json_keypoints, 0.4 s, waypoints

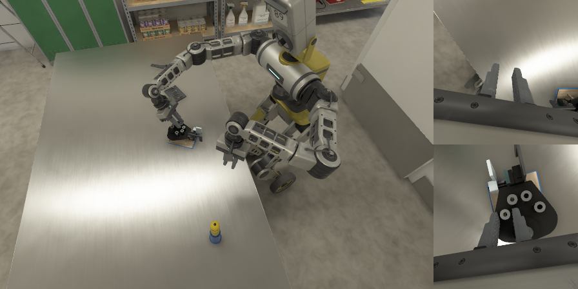R 531 -124 831, -35 36 -86, 72 69 0, 23. L 462 232 932, 15 10 -98, 56 -83 0, 23. Base. Camera 715 603 1743, -26 -49 -83, -88 48 0
{"right": {"points": [573.7, -167.9, 934.1, 515.9, -139.4, 830.6, 547.0, -109.3, 830.6]}, "left": {"points": [444.1, 219.6, 1050.3, 474.0, 213.5, 932.2, 449.8, 249.6, 932.2]}, "base": [0.0, 0.0, 0.000]}

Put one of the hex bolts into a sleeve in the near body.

{"right": {"points": [575.7, -194.6, 965.2, 514.7, -170.1, 863.1, 537.3, -140.5, 863.5]}, "left": {"points": [444.3, 219.4, 1050.4, 474.2, 213.3, 932.3, 450.0, 249.3, 932.3]}}
